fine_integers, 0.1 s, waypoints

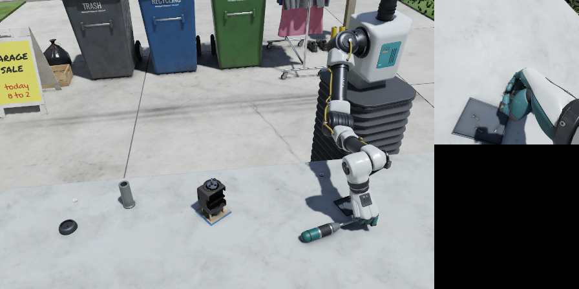R 565 -356 784, -37 16 -92, 93 3 -37, 3, tips 18 34 106, 18 60 108, 7 44 74, -10 40 66, -21 39 58. Base. Camera 1316 -1018 1750, -79 18 -58, 26 96 -6
56461,-35624,78378,-19394,-19460,2088,301,1753,3400,10595,1821,6034,10793,659,4366,7392,-956,4036,6561,-2101,3854,5816,0,0,0

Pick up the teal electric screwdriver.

56555,-37202,79878,-19381,-19456,2097,334,1763,3371,10600,1820,6040,10785,658,4370,7460,-962,4068,6540,-2074,3861,5821,30,73,4
